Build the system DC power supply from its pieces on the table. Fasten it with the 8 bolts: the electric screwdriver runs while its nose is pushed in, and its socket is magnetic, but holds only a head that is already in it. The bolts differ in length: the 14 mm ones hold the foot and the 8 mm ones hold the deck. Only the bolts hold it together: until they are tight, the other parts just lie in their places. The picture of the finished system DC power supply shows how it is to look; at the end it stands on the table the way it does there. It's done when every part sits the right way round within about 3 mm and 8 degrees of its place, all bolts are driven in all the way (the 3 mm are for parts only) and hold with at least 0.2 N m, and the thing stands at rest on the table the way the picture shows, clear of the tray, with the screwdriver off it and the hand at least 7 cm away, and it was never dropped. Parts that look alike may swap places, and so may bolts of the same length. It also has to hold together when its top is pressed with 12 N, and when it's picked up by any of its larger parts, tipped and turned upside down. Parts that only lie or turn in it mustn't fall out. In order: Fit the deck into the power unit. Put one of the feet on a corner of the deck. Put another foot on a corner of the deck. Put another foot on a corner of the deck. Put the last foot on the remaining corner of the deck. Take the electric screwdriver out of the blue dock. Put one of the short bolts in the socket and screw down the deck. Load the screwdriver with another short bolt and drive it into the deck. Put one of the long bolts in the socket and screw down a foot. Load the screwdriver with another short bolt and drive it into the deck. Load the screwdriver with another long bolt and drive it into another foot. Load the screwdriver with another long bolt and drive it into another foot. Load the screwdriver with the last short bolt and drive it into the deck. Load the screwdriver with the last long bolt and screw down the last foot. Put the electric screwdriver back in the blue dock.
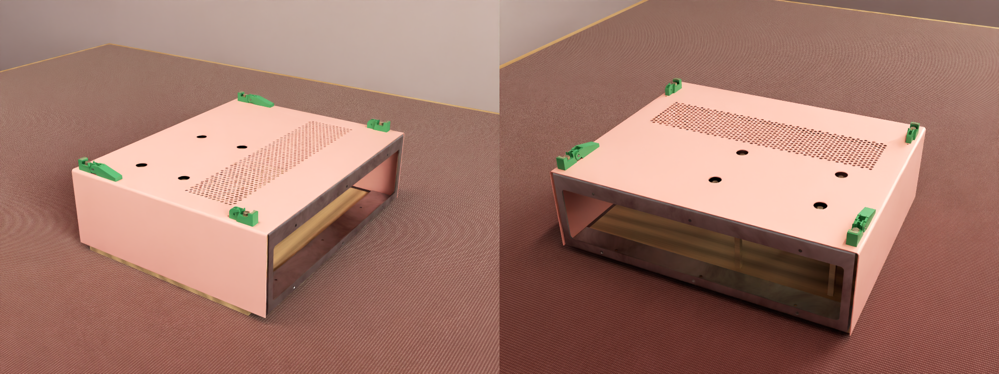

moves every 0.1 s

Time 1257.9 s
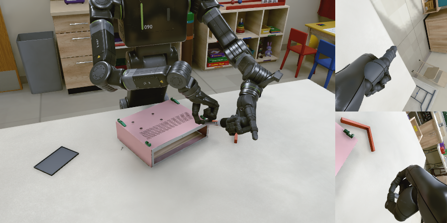C531 R532652472505595470590509543000t518539606i520552608m506545563r490543556l478541551e442619506 L543624426418506443463419545000t565405580i522462573m505469565r489470565l471455576e572611544

R499496500t500505498
R498498499
R498499499
R499500499
R501500499
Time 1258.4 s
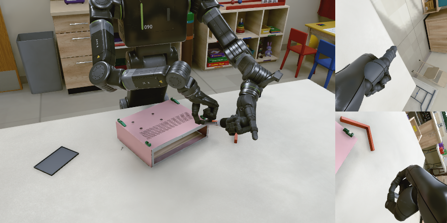C531 R532652472505595470590509543000t518540606i519552608m506545563r490543556l478541551e442619506 L543624426418506442463419544000t565405580i522462573m505469565r489470565l471455576e572611544

R502499500 Li500499496
R501497502
R500496502
R498497501 Lm500497495
R497498500
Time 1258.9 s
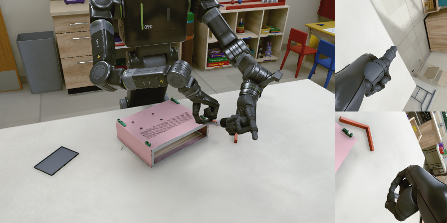C531 R532651472505595469590509543000t518540606i519552608m506545563r490543556l478541551e442619505 L543624426418506443463419544000t565405580i522463573m505469564r489470565l471455576e572611544

R497499499
R499500499
R501501499 L499499502
R503499501
R503497502 Li500499496
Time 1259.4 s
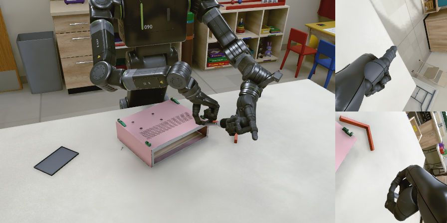C531 R533652471505595470590509543000t518540606i519552608m506545563r490543556l478541551e442619506 L543624426418506443462419545000t565405580i522463573m505469564r489470565l471455576e572611545

R501495502500500500500
R498495501
R496496500
R496499498
R499500499
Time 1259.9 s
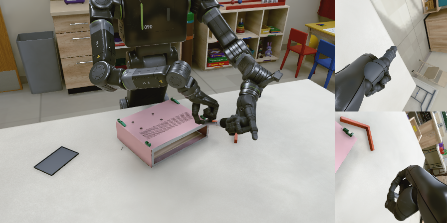C531 R532651471505595470590509543000t518540606i519553608m506545563r490543556l478541551e442619505 L543624426418506443463419544000t565405580i522463573m505469564r489470565l471455576e572611544

R501499500
hold
R501498501
hold
hold
hold
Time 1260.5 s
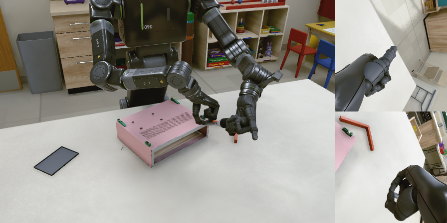C531 R532651471505595470590509543000t518540606i519553608m506545563r490543556l478541551e443619505 L543624426418506443463419545000t565405580i522463573m505469564r489470565l471455576e572611544

Re504502503
R499498501
R499499502
R498500503i501495497
R498500503
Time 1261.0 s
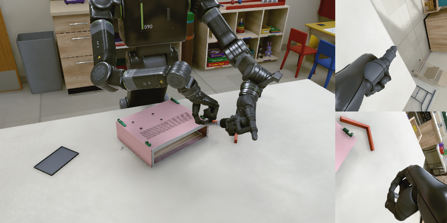C531 R532652472505595469590509543000t518540606i520553608m506545563r490543556l478541551e443620506 L543624426418506443463419545000t565405580i522463573m505469564r489470565l471455576e572611545

R498500503
Rt500504498
hold
hold
hold
hold
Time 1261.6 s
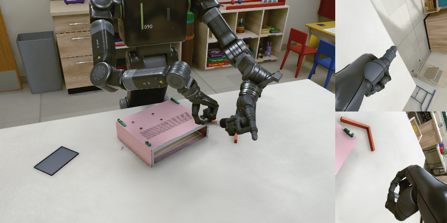C531 R532652472505595470590509543000t518540606i520552608m506545563r490543556l478541551e442620507 L543624426418506442463419544000t565405580i522463573m505469564r489470565l471455576e572611545

hold
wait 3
Rt500503498i500497498
Rt500501500i500499500
Rt500499500i500501500
Rt500498500i500502500
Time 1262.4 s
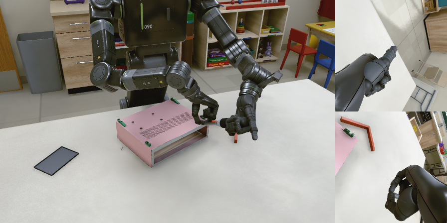C531 R532652472505595470590509543000t517540607i520552608m506545563r490543556l478541551e442620507 L543624426418506442463419544000t565405580i522463573m505469564r489470565l471455576e572611545

Rt500497500i500503500
Rt500496500i500505500m500500501r500499501l500500501 L499498501
Ri499505500m500499505r500498504l500499503
Rt500498500m500498507r500499503l501497504
Rm500498508r500499506l501498505
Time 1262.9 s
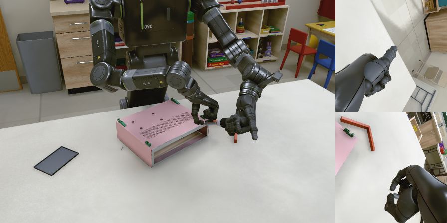C531 R532652472505595470590509543001t517536607i519558608m506544567r490541559l478540553e442620507 L543624426418506442463419544000t565405580i522463573m505469564r489470565l471455576e572611545

Ri499501500m500500506l500499503
Rm500500504r500500502l500500502
Rm500501503r500500502l500500502
Rm500500502r500500502
hold
Rr500500502l500500502
hold
Rr500499501
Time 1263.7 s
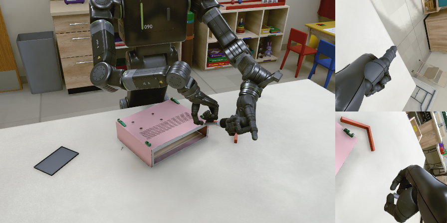C531 R532652472505595470590509543001t517535607i518560608m506543574r490541565l478539559e442620507 L543624426418506442463419544000t565405580i522463573m505469564r489470565l471455576e572611545

Rr500499501
hold
hold
hold
hold
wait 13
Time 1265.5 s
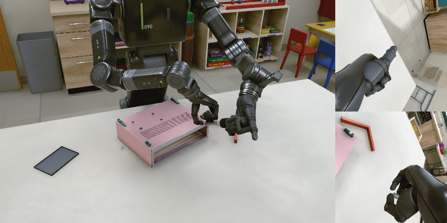C531 R532652472505595470590509543001t517535607i518560608m506543574r490540566l478539559e442620507 L543624426418506442463419544000t565405580i522463573m505469564r489470565l471455576e572611545

hold
hold
hold
hold
hold
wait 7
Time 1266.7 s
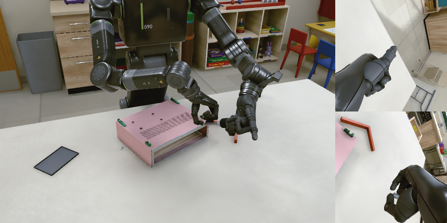C531 R532652472505595470590509543001t517535607i518560608m506543574r490540566l478539559e442620507 L543624426418506442463419544000t565405580i522463573m505469564r489470565l471455576e572611545

R497498506
R493497513
R483498518502501498500 L500496499
R469501519506503494500 L502493495
R455507518509504490500t500499500 L498488497499503499500
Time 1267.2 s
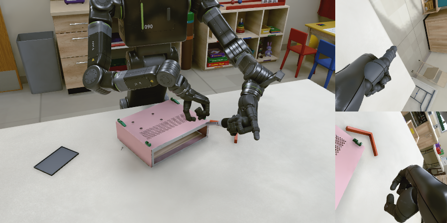C531 R523652479509596474591502541001t517535607i518560608m506543574r490540566l478539559e434624509 L544623425418506443463419545000t565405580i522463573m505469564r489470565l471455576e571609543

R448513516511505487500 L487484505497507497500
R445516515512505486500i500501500 L476479516494510496500
R444516513513505486500 L469477524492513495500
R446515513513505486500t500499500 L466477530491515495500
R448516513513505486500 L464476532491516496500
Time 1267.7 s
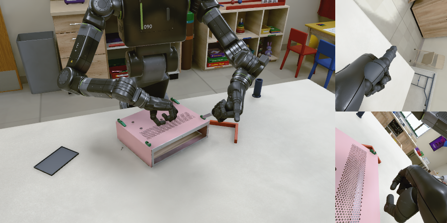C531 R496660487532595493591471530003t517534607i518561608m506543574r490540566l478539559e404633525 L529612435409506460468429562000t565405580i522463573m505470564r489470565l471455576e573612546

R454514512511505488500 L462478533491516496500
R463511509508504491500 L463480534490516497500e504507508
R477507507505502495500 L464483537490516497500
R490503504503501498500 L467485539490516498500
L467488542490515499500
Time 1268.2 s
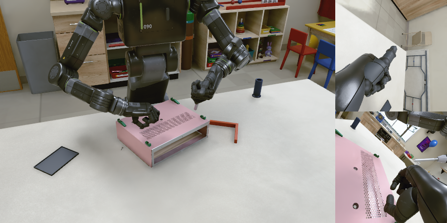C531 R483665490543590502588458521003t517533607i518561608m506543574r490540566l478539559e391634537 L510604454401505485485443581000t565405580i522463573m505470564r489470565l471455576e575617551

L468491543490515500500
L468494545490514500500
L470498545490514500500
L471501546489513501500
L473502546489513502500
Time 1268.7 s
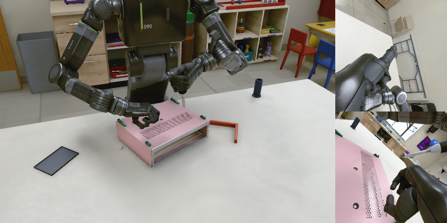C531 R483665490542591502588458521003t517533607i518561608m506543574r490540566l478539559e391634537 L494603477400504508506459591000t565405580i522463573m505470564r489470565l471455576e574626560

L474503547490513502500
L475504548490512503500
L476507549490512503500
L479509549490511504500
L480511551490511505500
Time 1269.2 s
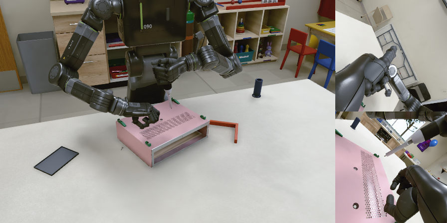C531 R483665490542591502588458521003t517533607i518561608m506543574r490540566l478539559e391634537 L481607502404501527526477594000t565405580i522463573m505470564r489470565l471455576e571636571

L481511552489510505500
L483510552489510506500
L485510552490509506500
L487512550490509507500
L487514548491508507500
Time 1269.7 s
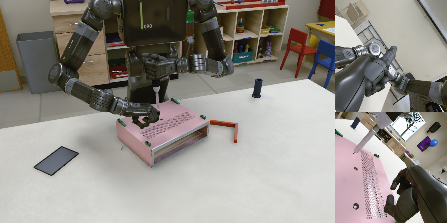C531 R483665491542591502588458521003t517533607i518561608m506543574r490540566l478539559e391634537 L473613528409496542542499591000t564405580i522463573m505470564r489470565l471455576e567645589

R501499500 L490517537493506506500
L495520521495504503500m500497495
L499517508t498499500
L501509502t496498499
hold
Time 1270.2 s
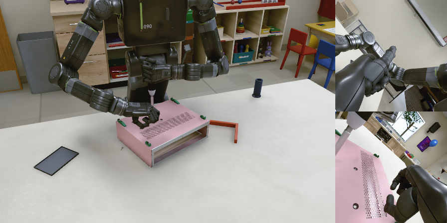C531 R483665490542591502588458521003t517533607i518561608m506543574r490540566l478539559e391634537 L470620537412495547546506588000t562403579i522463573m505470564r489470565l471455576e563648600

L501499500i500499496
hold
L501499500499500500500
hold
hold
L501498500499500499500
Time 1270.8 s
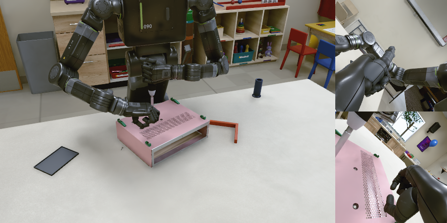C531 R483665490542591502588458521003t517533607i518561608m506543574r490540566l478539559e391634537 L470620536412495547546506588000t561403579i522463572m505470564r489470565l471455576e563648600

hold
hold
hold
L501499501
hold
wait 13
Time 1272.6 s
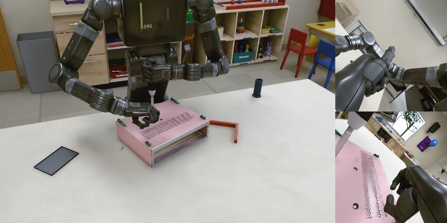C531 R483665490542591502588458521003t517533607i518561608m506543574r490540566l478539559e391634537 L470620537412495547546506588000t561403579i522463572m505470564r489470565l471455576e563648600

hold
hold
hold
hold
hold
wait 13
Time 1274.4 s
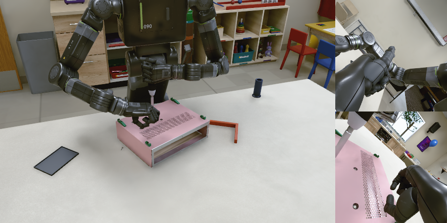C531 R483665490542591502588458521003t517533607i518561608m506543574r490540566l478539559e391634537 L470620537412495547546506588000t561403579i522463572m505470564r489470565l471455576e563648600

hold
hold
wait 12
L501501500
L501502500
L502504501
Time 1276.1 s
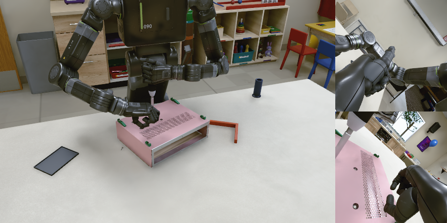C531 R483665490542591502588458521003t517533607i518561608m506543574r490540566l478539559e391634537 L470621536412495547546506588000t561403579i522463572m505470564r489470565l471455576e563648600

L502504501
L502503501
L501502500
hold
L500500501
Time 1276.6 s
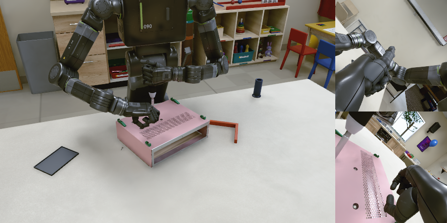C531 R483665490542591502588458521003t517533607i518561608m506543574r490540566l478539559e391634537 L471623536412495547546506588000t561403579i522463572m505470564r489470565l471455576e562648601

L500500501
hold
L501500500
L501500500
L501501500
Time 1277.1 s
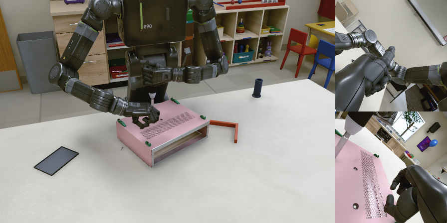C531 R483665490542591502588458521003t517533607i518561608m506543574r490540566l478539559e391634537 L471623537412495547546506588000t561403579i522463572m505470564r489470565l471455576e562648601

hold
L501501501
L501500500
L501499500
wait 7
L500500500
L500502501
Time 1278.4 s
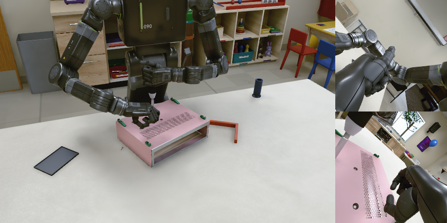C531 R483665490542591502588458521003t517533607i518561608m506543574r490540566l478539559e391634537 L470624536412495547546506588000t561403579i522463572m505470564r489470565l471455576e562648601

L500503501
L500504501
hold
hold
L501502500
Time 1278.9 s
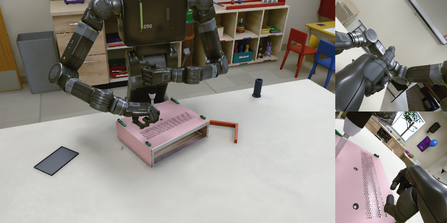C531 R483665491542591502588458521003t517533607i518561608m506543574r490540566l478539559e391634537 L470624537412496547546507588000t561403579i522463572m505470564r489470565l471455576e562648601

L501503500
hold
L501503500
L501503500
hold
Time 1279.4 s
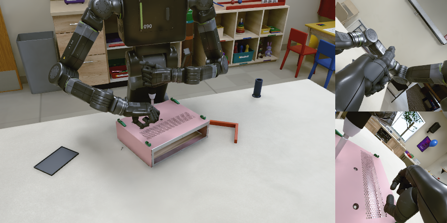C531 R483665491542591502588458521003t517533607i518561608m506543574r490540566l478539559e391634537 L470625537412497547546507588000t561403579i522463572m505470564r489470565l471455576e562648601

L501503500
hold
hold
hold
hold
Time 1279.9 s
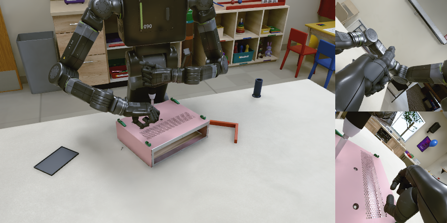C531 R483665491542591502588458521003t517533607i518561608m506543574r490540566l478539559e391634537 L470625537412497547546507588000t561403579i522463572m505470564r489470565l471455576e562648601

hold
hold
L501503500
hold
hold
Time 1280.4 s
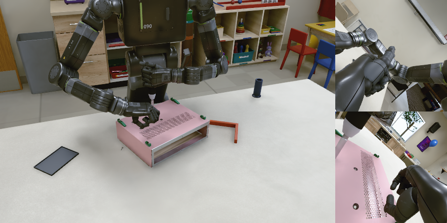C531 R483665491542591502588458521003t517533607i518561608m506543574r490540566l478539559e391634537 L470625537412497547546507588000t561403579i522463572m505470564r489470565l471455576e562648602

L501503499
hold
L501503500
hold
L501503500
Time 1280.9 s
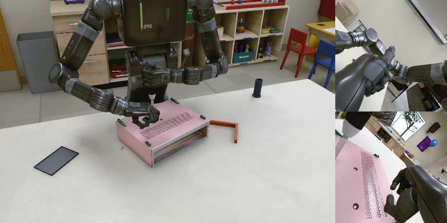C531 R483665491542591502588458521003t517533607i518561608m506543574r490540566l478539559e391634537 L470626537412497547546507588000t561403579i522463572m505470564r489470565l471455576e562648602

hold
hold
L501503500
hold
hold
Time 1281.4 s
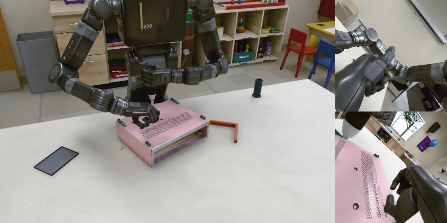C531 R483665491542591502588458521003t517533607i518561608m506543574r490540566l478539559e391634537 L470626537412497547546507588000t561403579i522463572m505470563r489470565l471455576e562648602

hold
L501503500
L501503500
Lr500499496
hold
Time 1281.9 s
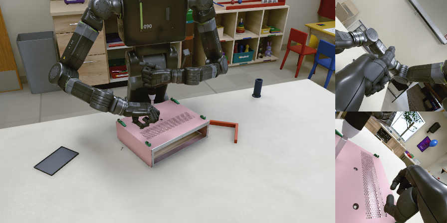C531 R483665491542591502588458521003t517533607i518561608m506543574r490540566l478539559e391634537 L470626537412497546546507588000t561403579i522463573m505470564r489470565l471455576e562648602

hold
hold
hold
L501503500
hold
hold
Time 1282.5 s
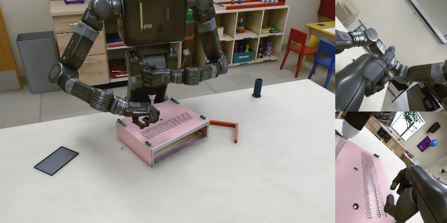C531 R483665491542591502588458521003t517533607i518561608m506543574r490540566l478539559e391634537 L470626537412497547546507588000t561403579i522463573m505470563r489470565l471455576e562648602

hold
hold
hold
hold
hold
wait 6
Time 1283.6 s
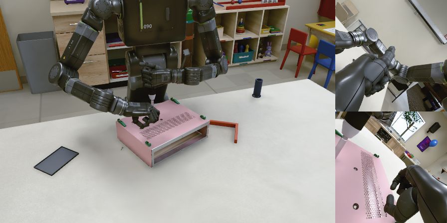C531 R483665491542591502588458521003t517533607i518561608m506543574r490540566l478539559e391634537 L470626537412497547546507588000t561403579i522463573m505470563r489470565l471455576e562648602

hold
hold
hold
hold
hold
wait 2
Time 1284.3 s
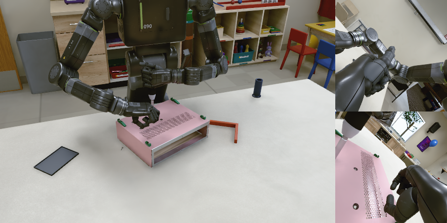C531 R483665491542591502588458521003t517533607i518561608m506543574r490540566l478539559e391634537 L470626537412497547546507588000t561403579i522463573m505470563r489470565l471455576e562648602

hold
hold
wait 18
R498501492501502501500 L501500500
R493504480502505503500 L501495500
R487507468504510505500 L501489500
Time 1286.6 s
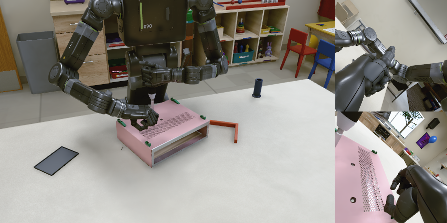C531 R481666485540592502590460516003t517533607i518561608m506543574r490540566l478539559e391633536 L470625537412497547546506588000t561403579i522463572m505470563r489470565l471455576e562648601

R481510460505514507500 L501483499
R476512462506516508500 L501476500
R473512469506517509500 L501472501t497499500e501499492
R473513481506517509500 L502487502t496498500
R473514490506517509500
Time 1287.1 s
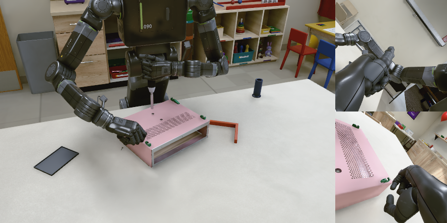C531 R468673470527596503595474485003t517533607i518561608m506543574r490540566l478539559e390630532 L470617537412495547546506588000t558402579i522463572m505470563r489470565l471455576e562648599

R474516501506517509500
R475516511506517509500 Lt501501500
R477517522506517509500 Lt504502501
R479517531507517509500 Lt506503501
R482516540507516509500
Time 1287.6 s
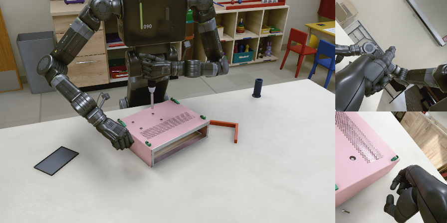C531 R455681480513599508589492455003t517533607i518561608m506543574r490540566l478539559e379627541 L470617537412495547546506588000t562404580i522463572m505470563r489470565l471455576e562648599

R486513546506516509500
R491509544505513507500
R496504535504510505500 Lt501500500
R498502521503506503500
R500501509
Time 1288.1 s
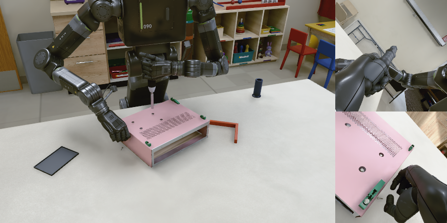C531 R451685497506599513580503440003t517533607i518561608m506543574r490540566l478539559e371625554 L470617537412495547546506588000t565405580i522463572m505470563r489470565l471455576e562648599

hold
R501499500500500501500
hold
L501498500
hold
